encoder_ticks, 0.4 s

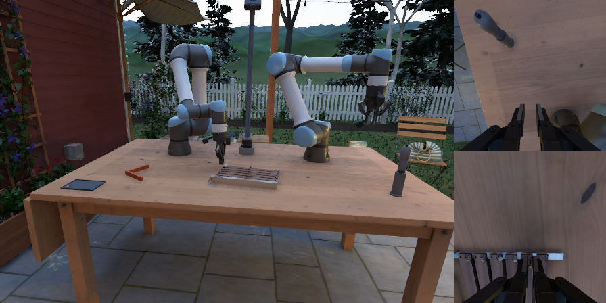R joints 28 0 138 141 88 -55, 320 -118 57, 1 6 -100, -99 12 0, 6. L joints -54 -28 119 91 90 -61, 338 573 290, -1 0 -100, -13 -99 0, 18. Camera 1563 51 470, -95 -11 -28, -12 99 1
2368,2054,3621,3652,3046,1424,6,1437,1725,3405,3082,3073,1351,18

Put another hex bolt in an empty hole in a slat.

2368,2072,3630,3684,3031,1429,5,1436,1725,3405,3082,3073,1351,18
